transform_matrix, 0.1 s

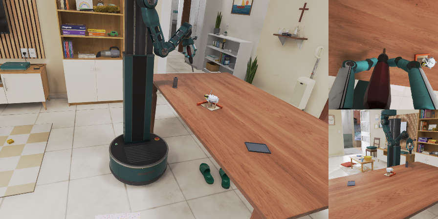R -64 421 287, 8 30 -95, 97 -26 0, 25, tips 0 -23 150, 17 10 148, -18 10 148. Base. Camera 1499 -376 627, -84 33 -44, 33 94 8
matrix: 0.243 0.967 0.077 -0.064 0.920 -0.255 0.298 0.421 0.308 -0.002 -0.952 0.287; gripper: 0.025; thumb: 0.000 -0.023 0.150; index: 0.017 0.010 0.148; middle: -0.018 0.010 0.148
base: 0.000 0.000 0.000

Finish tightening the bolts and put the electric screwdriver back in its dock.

matrix: 0.244 0.967 0.074 -0.062 0.920 -0.255 0.299 0.421 0.308 -0.005 -0.952 0.288; gripper: 0.010; thumb: 0.000 0.007 0.132; index: -0.004 -0.014 0.129; middle: 0.003 -0.014 0.129
base: -0.038 0.000 0.000
